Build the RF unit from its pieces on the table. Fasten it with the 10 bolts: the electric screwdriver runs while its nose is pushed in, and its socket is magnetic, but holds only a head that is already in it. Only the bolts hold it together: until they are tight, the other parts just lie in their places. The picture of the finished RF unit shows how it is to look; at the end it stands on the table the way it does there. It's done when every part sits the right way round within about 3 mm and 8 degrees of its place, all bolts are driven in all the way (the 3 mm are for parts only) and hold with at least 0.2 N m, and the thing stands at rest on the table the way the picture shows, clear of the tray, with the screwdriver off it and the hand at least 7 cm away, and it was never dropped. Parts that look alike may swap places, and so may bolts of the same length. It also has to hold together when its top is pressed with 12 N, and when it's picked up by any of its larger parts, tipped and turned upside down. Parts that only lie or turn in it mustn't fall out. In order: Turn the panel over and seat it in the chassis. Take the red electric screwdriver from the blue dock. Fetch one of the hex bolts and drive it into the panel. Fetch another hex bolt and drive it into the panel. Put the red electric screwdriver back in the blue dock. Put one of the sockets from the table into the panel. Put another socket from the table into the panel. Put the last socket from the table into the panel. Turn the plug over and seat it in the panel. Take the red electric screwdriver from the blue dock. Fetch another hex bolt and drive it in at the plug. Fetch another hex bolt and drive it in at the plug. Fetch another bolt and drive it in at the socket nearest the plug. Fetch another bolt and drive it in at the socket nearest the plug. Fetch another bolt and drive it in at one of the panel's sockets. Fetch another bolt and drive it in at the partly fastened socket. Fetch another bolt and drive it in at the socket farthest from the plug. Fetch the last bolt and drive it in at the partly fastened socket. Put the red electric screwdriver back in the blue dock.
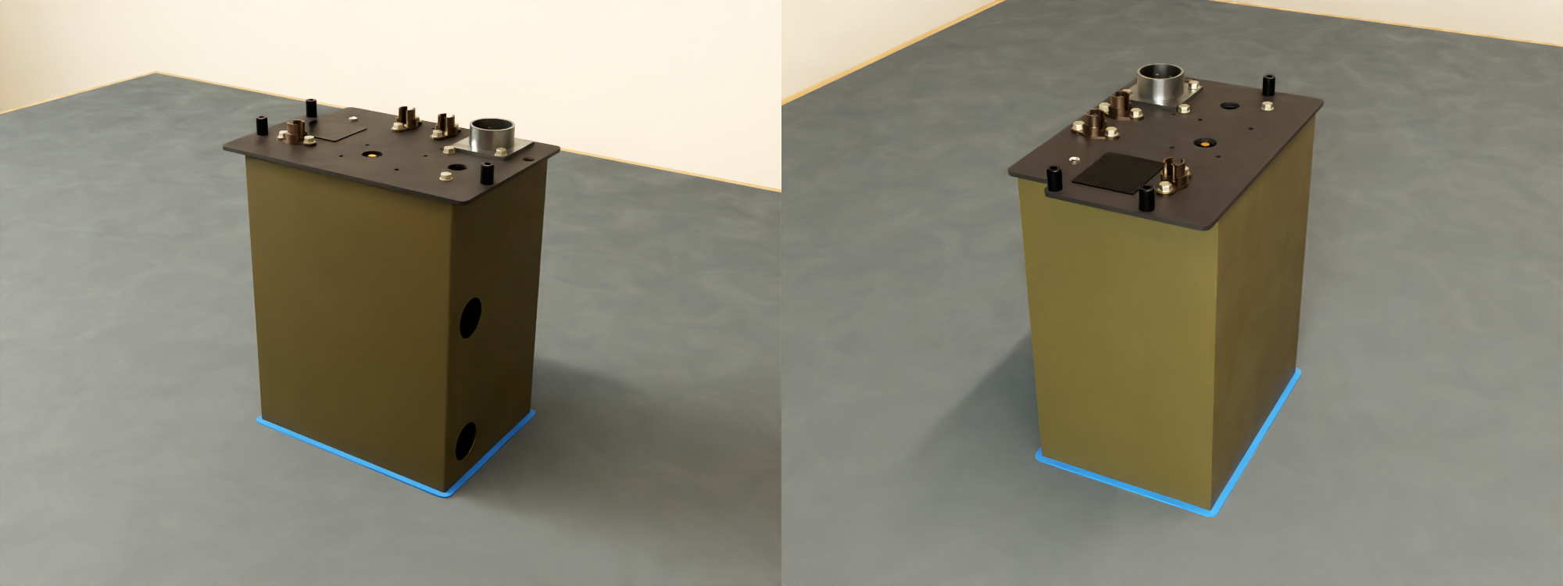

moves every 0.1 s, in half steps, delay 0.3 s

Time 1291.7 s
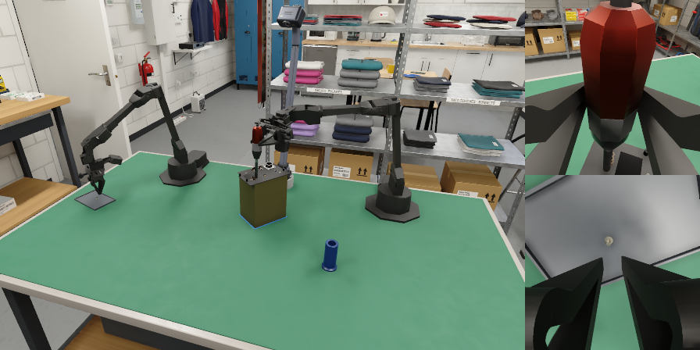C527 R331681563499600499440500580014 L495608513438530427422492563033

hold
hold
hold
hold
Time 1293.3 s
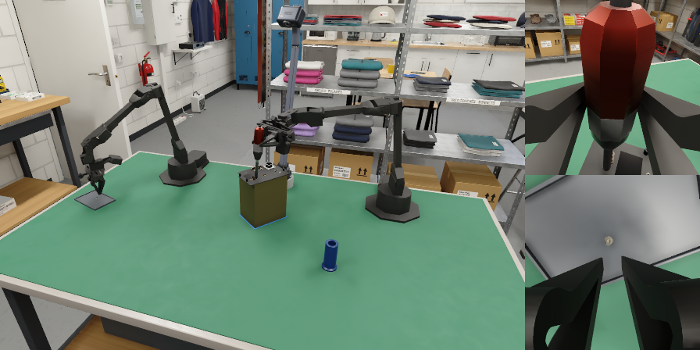C527 R331681563499600499440500580014 L497609514437526427423490563033

hold
hold
hold
hold
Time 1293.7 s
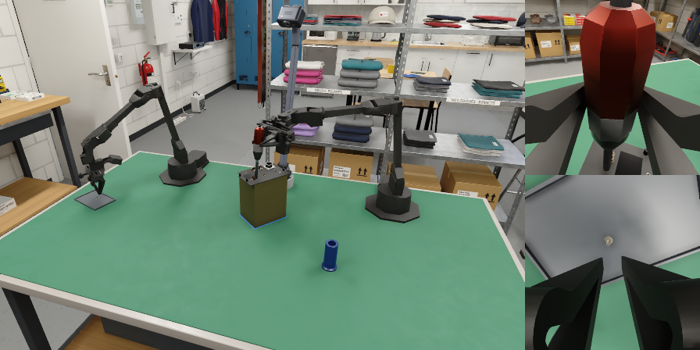C527 R331681563499600499440500580014 L497609514437526427423490563033

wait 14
L504500496
L502486493
L497474494
L496464496
L494464500
L497462500
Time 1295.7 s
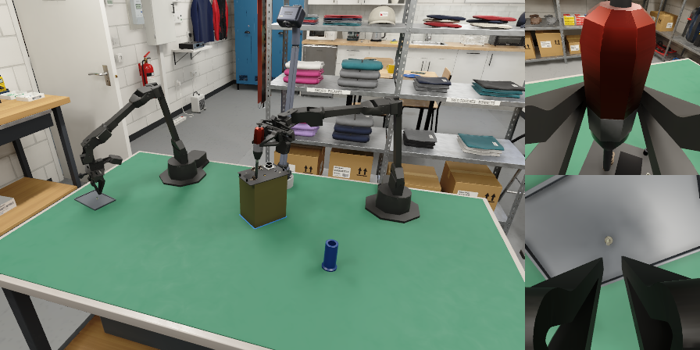C527 R331681563499600499440500580014 L496608514436527428423490564033

hold
L501462501
hold
hold
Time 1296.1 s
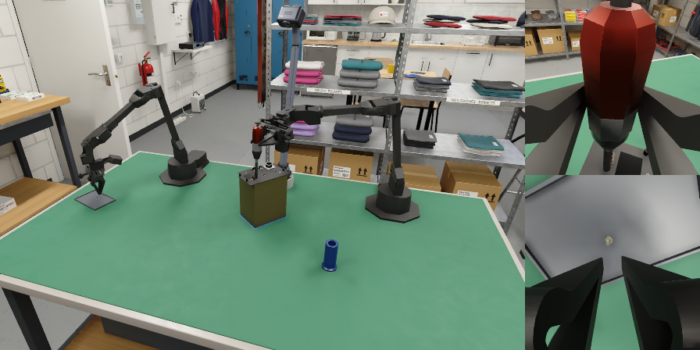C527 R331681563499600499440500580014 L495608513438530427423492563033

hold
hold
hold
hold
hold
R494490497
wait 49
R494490497500500503486
hold
hold
hold
hold
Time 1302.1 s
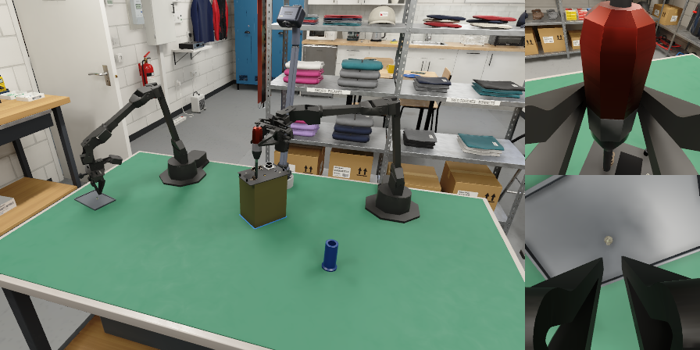C527 R331681563499600499440500580013 L495608513438530427422492562033

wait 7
R496492493
R499496490
R499500487
R499504487497502503500
R499506487
R499506490
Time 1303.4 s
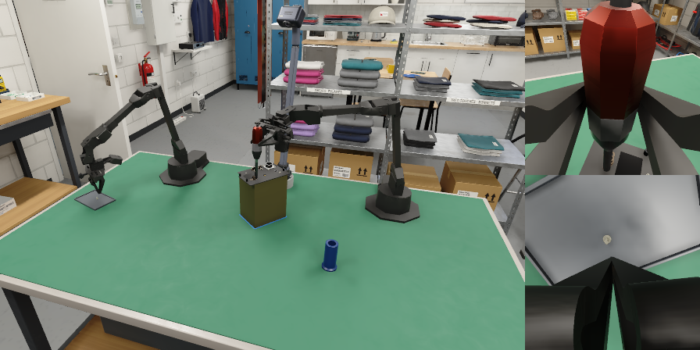C527 R331681563499600499440500580000 L495608513438530427422492562033

R495502488497502503500
R488498487497502506500
R484494485
R481492485
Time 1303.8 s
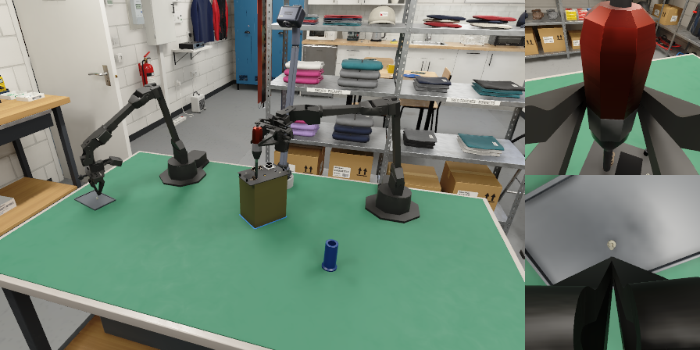C527 R331682562498600499441500581000 L495608513438530427422492562033

R481490485
R481490485
R482488487
R482488487
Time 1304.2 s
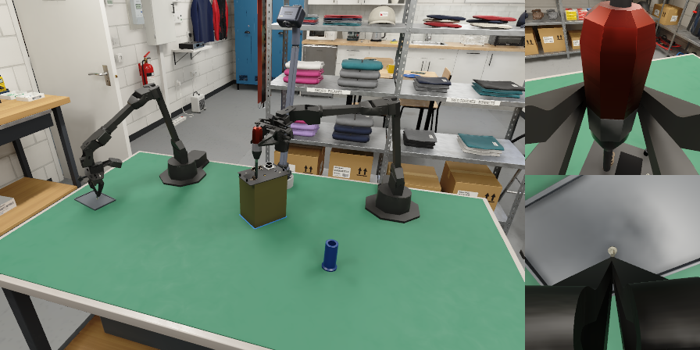C527 R330683561498600498442500581000 L495608513438530427422492562033

R482488487
R482488487
R483488488
hold
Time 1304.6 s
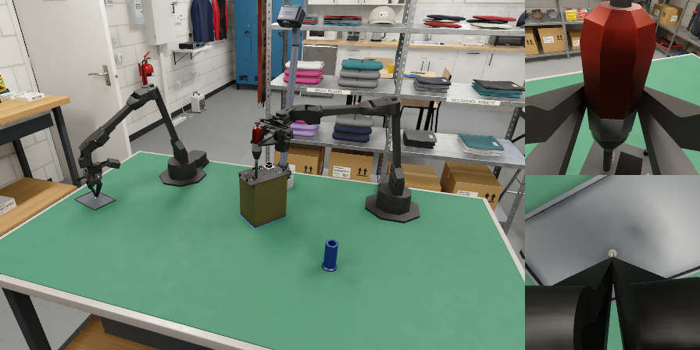C527 R328684560497600498442500581000 L495608513438530427422492562033

hold
hold
hold
hold
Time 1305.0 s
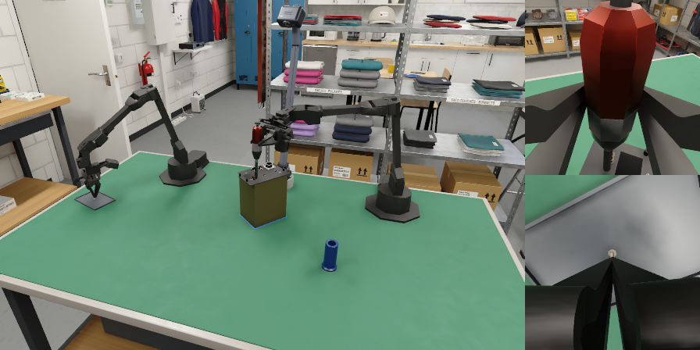C527 R327684559497600498442500581000 L495608513438530427422492562033

hold
R490488493497500503514
R488484492
R483480491
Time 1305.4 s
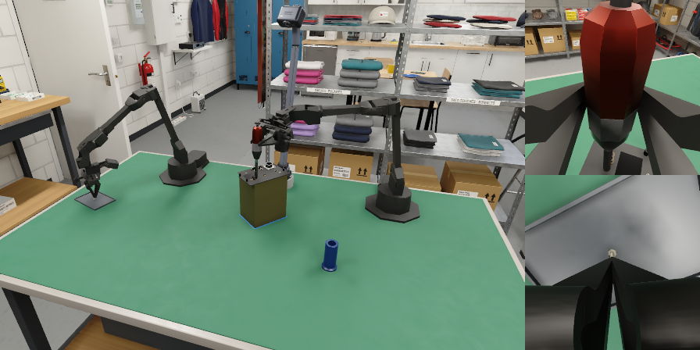C527 R327684559497600498442500581000 L495608513438530427422492562033

R479480489
R479482489
R481486491
hold
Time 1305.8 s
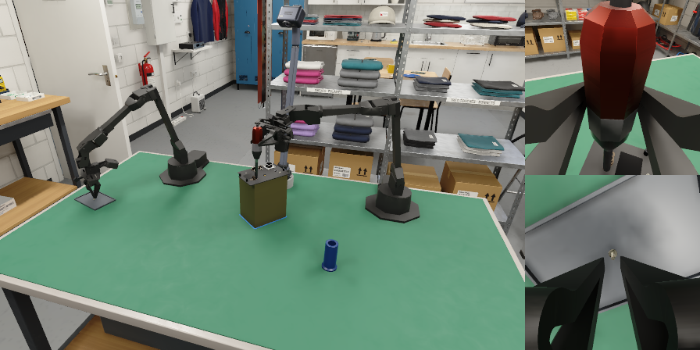C527 R327683559498600498442500581014 L495608513438530427422492562033

R486488494
hold
hold
hold
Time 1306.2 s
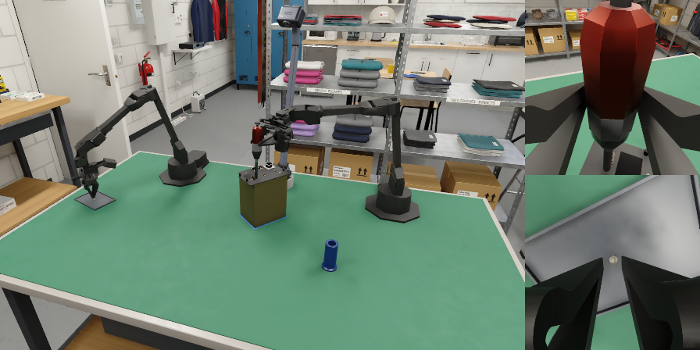C527 R326682558498600498442500581014 L495608513438530427422492562033

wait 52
R490484495494500508503
R489478497485500522500
R489472497476500536497
R490466495470500547500
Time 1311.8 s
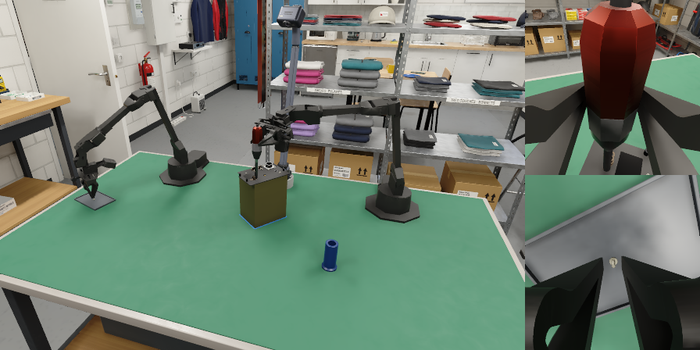C527 R325682558497600498442500581014 L495608513438530427422492562033

R490468495466500551500
R494474497464500552500
R497478497466500551500
R499476499468500548500
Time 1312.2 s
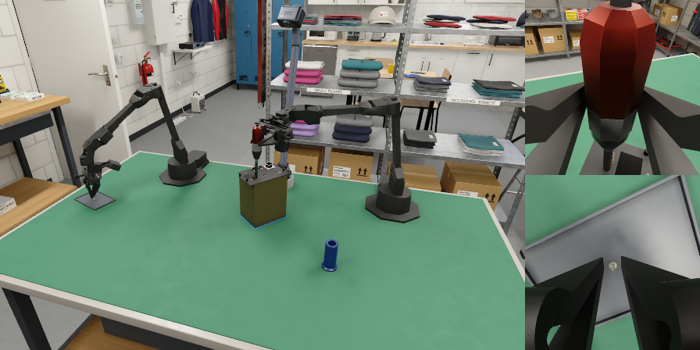C527 R325682558482598488442500581013 L495608513438530427422492562033

R503474500472500543500
R506472500473498539500
R504476499477498535500
R499488496482500528500
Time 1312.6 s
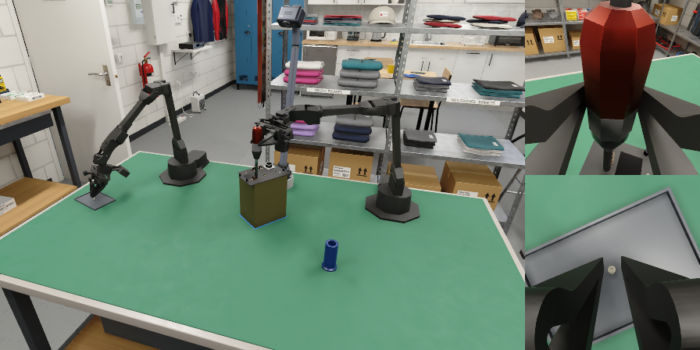C527 R325681558459587472442499581013 L495608513438530427422492562033

R487498498
R482500492492502512500
R486504485495500507500
R489500488
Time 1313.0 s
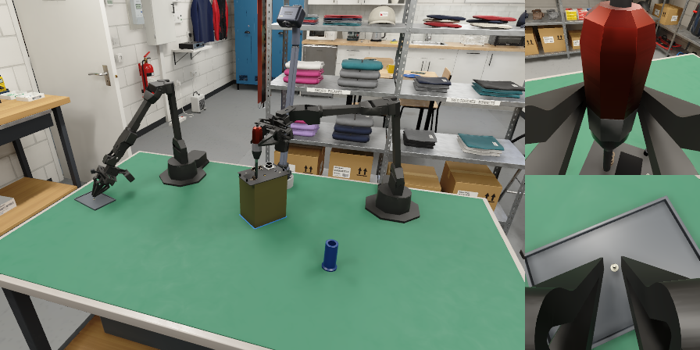C527 R326680558447576464442498581013 L495608513438530427422492562033

hold
hold
hold
hold
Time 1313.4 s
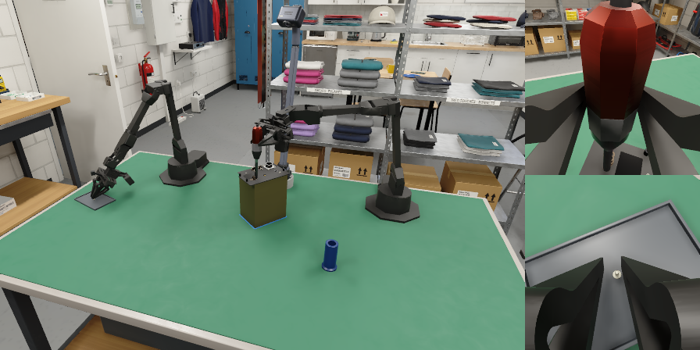C527 R325682558444574463443498582013 L495608513438530427422492562033

hold
hold
hold
hold
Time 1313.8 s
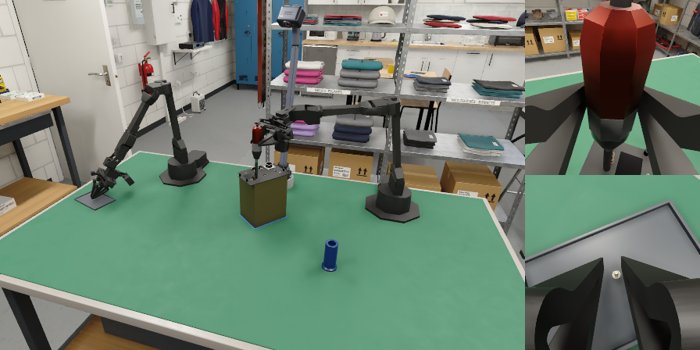C527 R325682558444574463443498582013 L495608513438530427422492562033

hold
hold
hold
hold
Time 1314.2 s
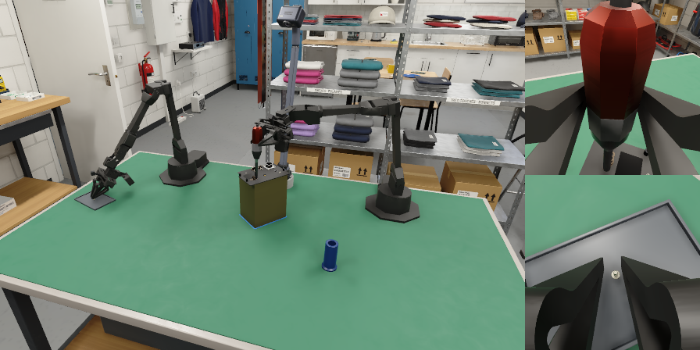C527 R325682558444574463443498582013 L495608513438530427422492562033

hold
hold
hold
hold
